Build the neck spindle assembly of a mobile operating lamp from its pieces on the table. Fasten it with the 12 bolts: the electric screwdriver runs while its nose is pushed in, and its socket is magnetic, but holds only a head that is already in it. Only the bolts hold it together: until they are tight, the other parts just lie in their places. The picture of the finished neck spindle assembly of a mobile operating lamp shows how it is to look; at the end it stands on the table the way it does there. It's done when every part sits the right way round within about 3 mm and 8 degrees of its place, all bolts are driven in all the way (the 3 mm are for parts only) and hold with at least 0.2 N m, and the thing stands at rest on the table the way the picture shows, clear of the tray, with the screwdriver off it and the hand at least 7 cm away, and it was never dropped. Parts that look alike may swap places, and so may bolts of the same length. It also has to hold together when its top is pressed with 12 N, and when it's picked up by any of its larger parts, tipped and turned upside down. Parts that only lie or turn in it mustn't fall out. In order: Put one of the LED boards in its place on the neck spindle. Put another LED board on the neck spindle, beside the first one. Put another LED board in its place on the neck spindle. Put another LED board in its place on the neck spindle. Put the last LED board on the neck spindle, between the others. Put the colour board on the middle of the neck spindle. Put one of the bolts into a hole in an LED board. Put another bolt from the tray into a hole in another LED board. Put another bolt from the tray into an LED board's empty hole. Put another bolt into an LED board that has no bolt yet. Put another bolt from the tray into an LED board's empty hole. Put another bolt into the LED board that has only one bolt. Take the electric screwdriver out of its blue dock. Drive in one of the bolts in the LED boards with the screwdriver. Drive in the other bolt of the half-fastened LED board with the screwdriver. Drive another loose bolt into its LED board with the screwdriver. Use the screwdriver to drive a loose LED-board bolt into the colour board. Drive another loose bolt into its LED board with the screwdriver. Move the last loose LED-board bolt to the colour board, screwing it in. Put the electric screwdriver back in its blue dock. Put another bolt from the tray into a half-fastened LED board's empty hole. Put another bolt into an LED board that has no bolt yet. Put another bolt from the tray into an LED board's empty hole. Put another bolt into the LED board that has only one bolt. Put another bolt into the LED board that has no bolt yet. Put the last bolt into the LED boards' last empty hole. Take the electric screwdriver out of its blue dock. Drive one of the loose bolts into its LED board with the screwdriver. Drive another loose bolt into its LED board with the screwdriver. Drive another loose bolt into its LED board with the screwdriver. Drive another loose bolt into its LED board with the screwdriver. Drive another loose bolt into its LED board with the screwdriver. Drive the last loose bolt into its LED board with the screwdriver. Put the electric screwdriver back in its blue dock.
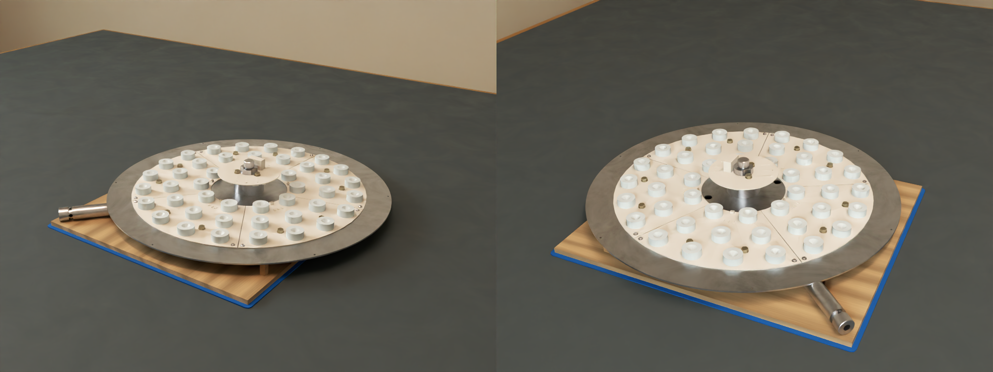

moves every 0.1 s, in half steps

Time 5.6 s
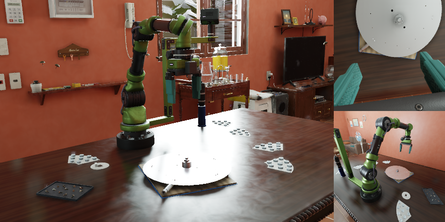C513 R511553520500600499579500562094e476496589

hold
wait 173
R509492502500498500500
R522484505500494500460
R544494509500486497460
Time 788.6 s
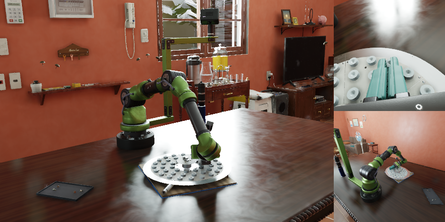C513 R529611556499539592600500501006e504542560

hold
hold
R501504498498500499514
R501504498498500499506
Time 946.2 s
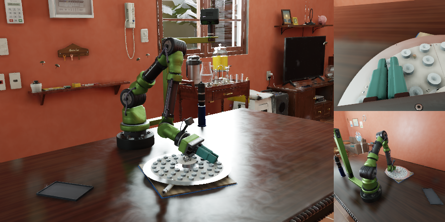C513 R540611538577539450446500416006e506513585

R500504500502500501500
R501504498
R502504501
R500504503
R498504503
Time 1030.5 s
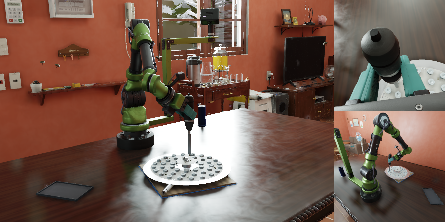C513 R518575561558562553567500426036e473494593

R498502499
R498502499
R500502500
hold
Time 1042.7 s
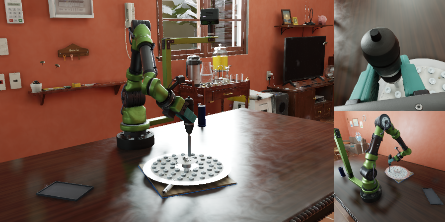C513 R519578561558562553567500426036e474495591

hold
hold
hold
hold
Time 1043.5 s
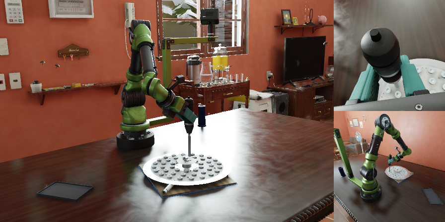C513 R519578561558562553567500426036e474495591

hold
hold
hold
hold
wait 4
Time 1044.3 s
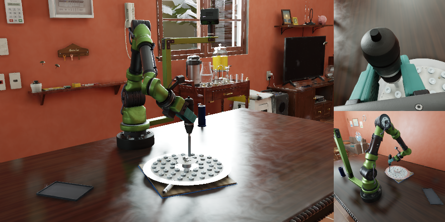C513 R519578561558562553567500426036e474495591

hold
hold
hold
hold
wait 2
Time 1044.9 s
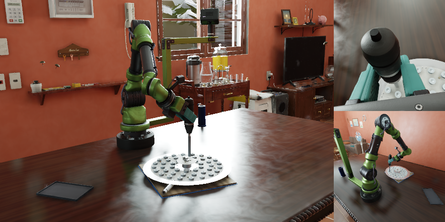C513 R519578561558562553567500426036e474495591

hold
R500502500
R500500500
R502498501
R502496501
R500494500
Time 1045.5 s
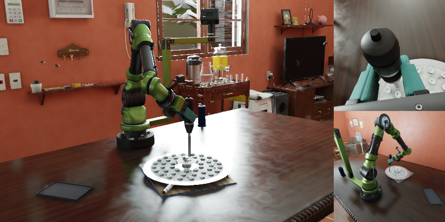C513 R519577561558562553567500426036e474494591

R500492500
R506486499
R517480498
R531484496
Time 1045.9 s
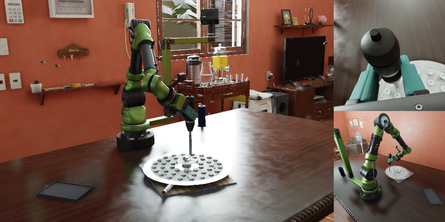C513 R520575561558562553567500426036e474494592

R548492497
R552498498
R541502497
R524504496
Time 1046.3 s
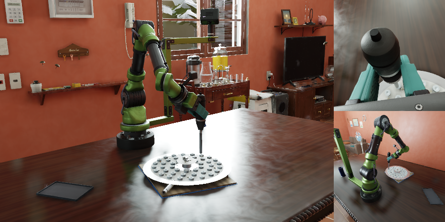C513 R530575560558562553568500426036e477495591

R510502497
hold
R500498500
hold
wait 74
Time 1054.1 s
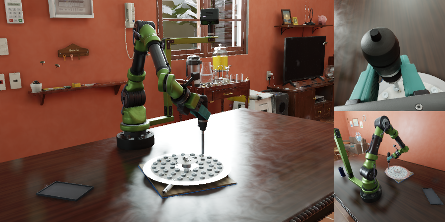C513 R531575560558562553567500426036e478496591

R495498496
R491498493497500498500
R487496494492500494500
R485498503488500493500
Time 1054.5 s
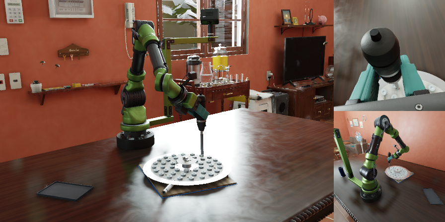C513 R529575559560563550567495426036e477495591

R485500509485500493500
R489502514488500493500
R492502514489500494500
R495502509492500497500
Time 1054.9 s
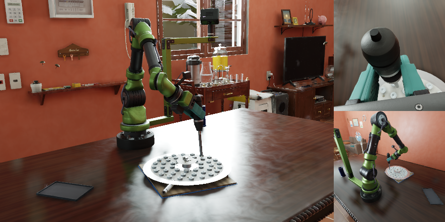C513 R527576562563564544567485427036e473493596

R498502506497500498500
R498504503
R498504499
R501508498500500500500
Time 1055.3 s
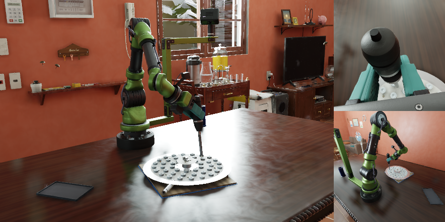C513 R527576562564564543566483427036e473492597

R501512498
R501512498
R500510500
R500508500
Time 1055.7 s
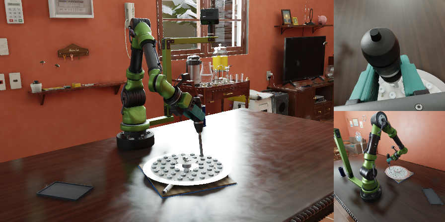C513 R527577562564564543566483427036e473493596

hold
hold
R502502497503500502500
R506500489509500505500
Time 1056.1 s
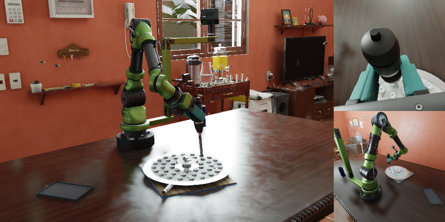C513 R527577561563564544567485427036e474493596

R508498483512500507500
R508500483514500508500
R510502485512500507500
R510502485512500507500
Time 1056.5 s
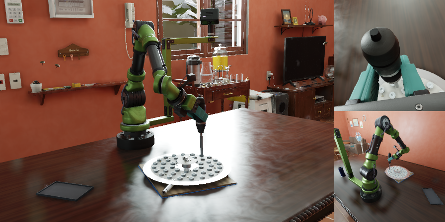C513 R529577558559563550567496426036e477496590

R507502488511500506500
hold
R501504498
hold
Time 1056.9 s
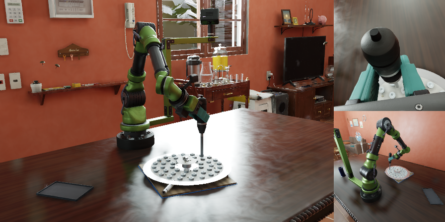C513 R530577556558562553567499426036e478497588

R500502500
hold
hold
hold
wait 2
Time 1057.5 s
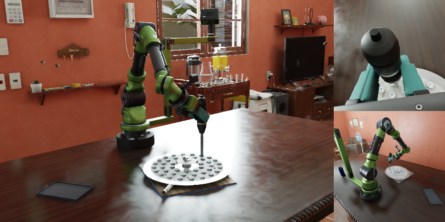C513 R530577556558562553567499426036e478497588

hold
hold
hold
hold
hold
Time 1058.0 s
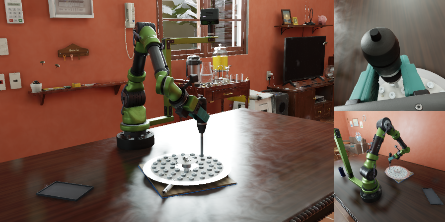C513 R530577556558562553567499426036e478497588

R500504500
R500506500
R500506500
R501506498
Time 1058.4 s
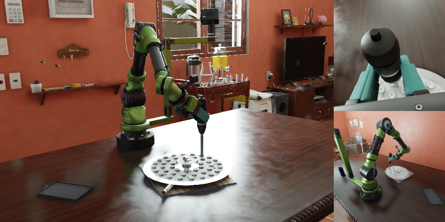C513 R530577556558562553567500426036e478497587

hold
R502502501
hold
hold
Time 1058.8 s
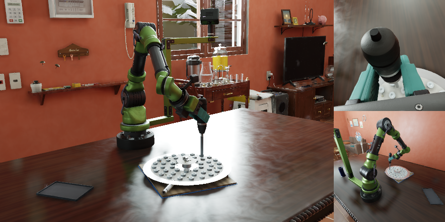C513 R530577556558562553567500426036e478497587

hold
hold
R500502500
R500500500
hold
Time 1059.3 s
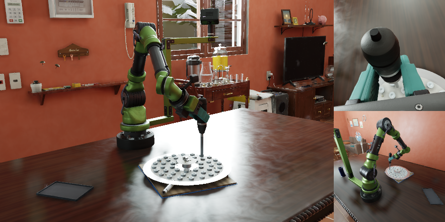C513 R530577556558562553567500426036e478497588

hold
hold
hold
hold
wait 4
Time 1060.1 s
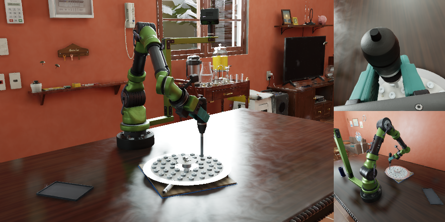C513 R530577556558562553567500426036e478497588

hold
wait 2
R500502500
R500504500
R500506500
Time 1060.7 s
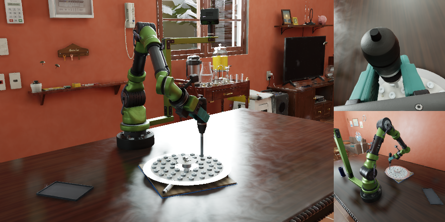C513 R530577556558562553567500426036e478497587

hold
hold
R499502502
hold
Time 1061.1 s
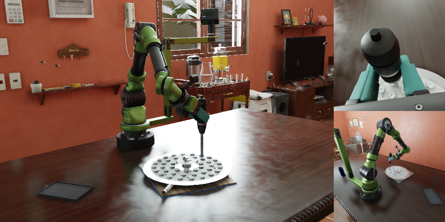C513 R530577556558562553567499426036e478497587

hold
hold
R502504501
hold
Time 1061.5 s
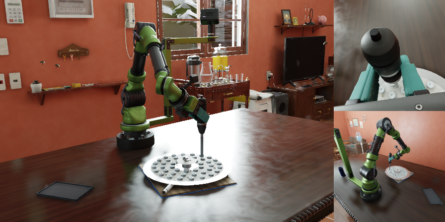C513 R530577556558562552567499426036e478497588

R500502500
hold
hold
R500502500
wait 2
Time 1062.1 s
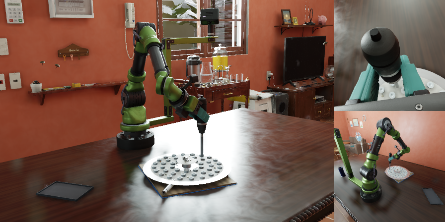C513 R530577556558562553567499426036e478497588

hold
hold
hold
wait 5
R500504500
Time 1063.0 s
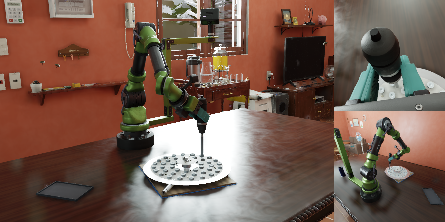C513 R530577556558562553567499426036e478497587

R500506500
R500508500
R500508500
R500508500
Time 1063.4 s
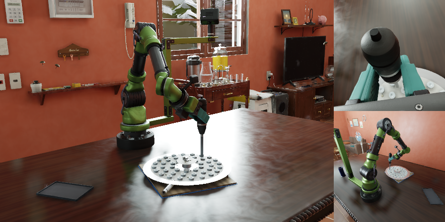C513 R530577556558562553567500426036e478497587

hold
hold
R500506500
hold
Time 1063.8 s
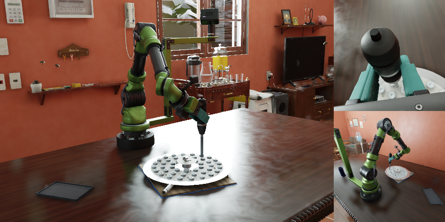C513 R530578556558562553567500426036e479497587

R500508500
hold
hold
hold
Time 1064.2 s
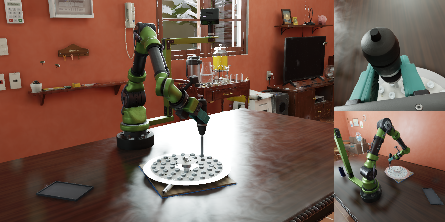C513 R530578556558562553567500426036e479498587

hold
R502508501
hold
hold
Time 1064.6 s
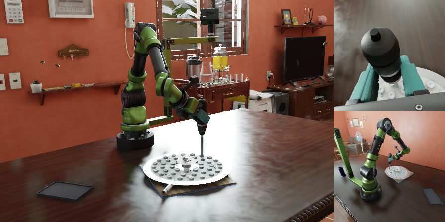C513 R530578556558562553567500426036e479498587

hold
hold
hold
hold
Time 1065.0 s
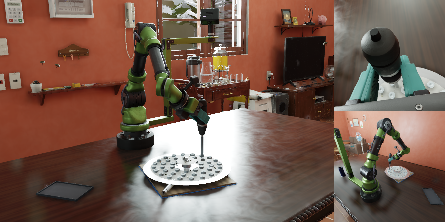C513 R530578556558562553567500426036e479498587

hold
R500506500
hold
hold
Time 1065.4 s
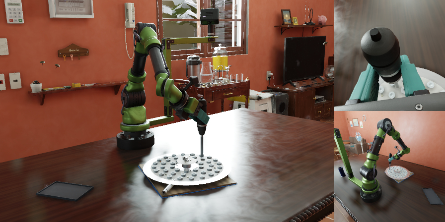C513 R530578556558562553568500427036e479498587

R500506500
hold
hold
hold
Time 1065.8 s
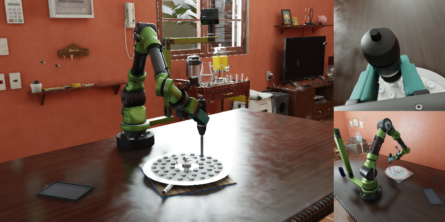C513 R530578556558562553567500426036e479498587

hold
hold
hold
hold
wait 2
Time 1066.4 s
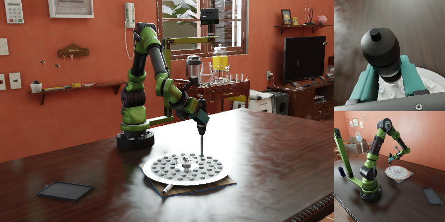C513 R530578556558562553567500426036e479498587

R502502501
R502500501
R500500500
R500500500
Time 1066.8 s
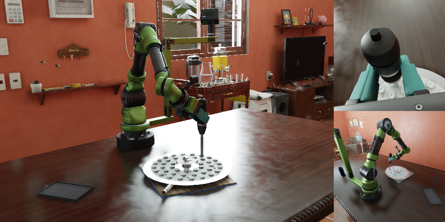C513 R530578556558562553567500426036e479497587

hold
hold
hold
hold
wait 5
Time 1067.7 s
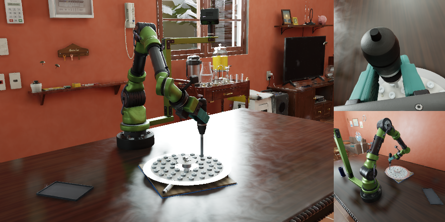C513 R530577556558562553567500426036e479497587

hold
hold
hold
hold
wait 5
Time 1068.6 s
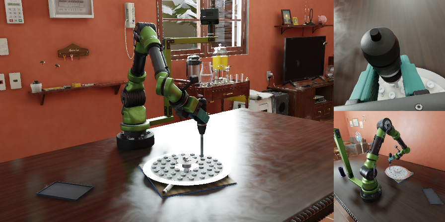C513 R530577556558562553567500426036e479497587

hold
hold
hold
hold
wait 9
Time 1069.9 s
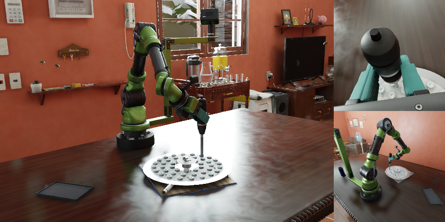C513 R530577556558562553567500426036e479497587

hold
hold
hold
hold
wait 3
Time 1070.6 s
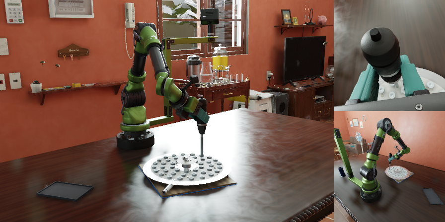C513 R530577556558562553567500426036e479497587

hold
hold
hold
hold
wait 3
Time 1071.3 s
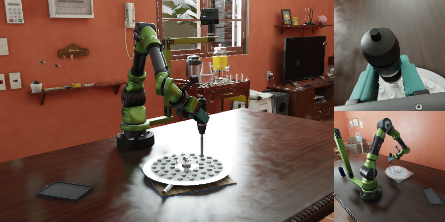C513 R530577556558562553567500426036e479497587

hold
hold
hold
hold
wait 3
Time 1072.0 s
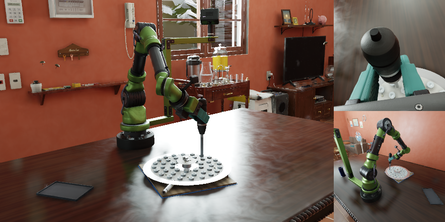C513 R530577556558562553567500426036e479497587

hold
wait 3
R500500500
R502498501
R502496501
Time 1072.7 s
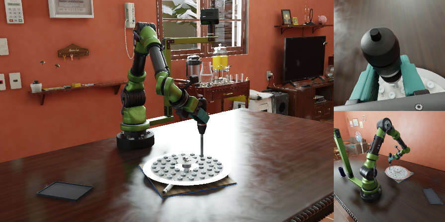C513 R530577556558562553567500426036e478497587

R500494500
R500490500
R500484497
R499474494
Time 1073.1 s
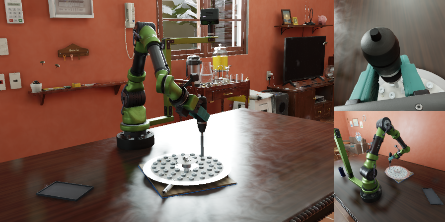C513 R530575556558562552567499426036e478497588

R496468486
R489466466
R482470442
R481482424
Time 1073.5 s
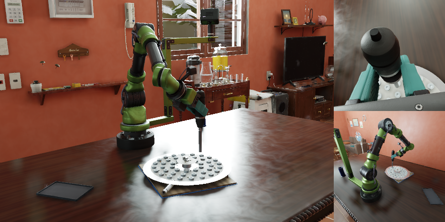C513 R528569549558562553567500426036e477498586

R480492413
R476496407
R473496408
R472498409
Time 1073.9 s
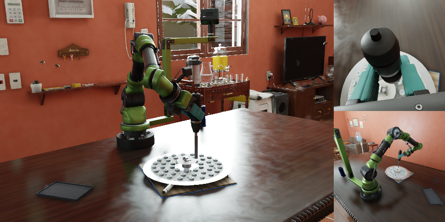C513 R522568527558562553568500426036e477507571

R473502418
R478510434
R485518455
R493524477
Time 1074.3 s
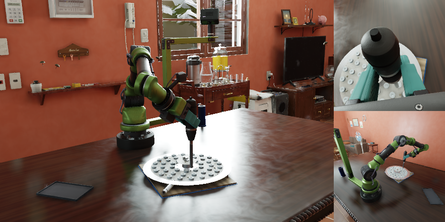C513 R517571514558562553567500426036e474518560

R496522492
R498512499
hold
hold
R500498500
